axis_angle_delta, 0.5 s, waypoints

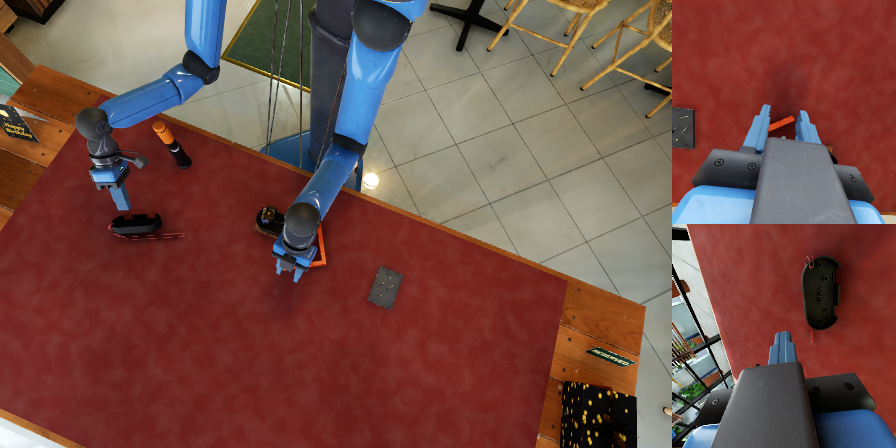R 632 -154 169, 46 39 -80, -60 -53 -60, 0. L 507 311 177, 36 7 -93, 20 -98 0, 38. Base. Camera 622 461 1154, -29 -13 -95, -59 80 7

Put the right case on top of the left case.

left position: 1.2 -1.4 -2.9; rotation: -0.81 0.04 -0.58 16.6; gripper: 4.1
base: 0.0 0.0 0.0
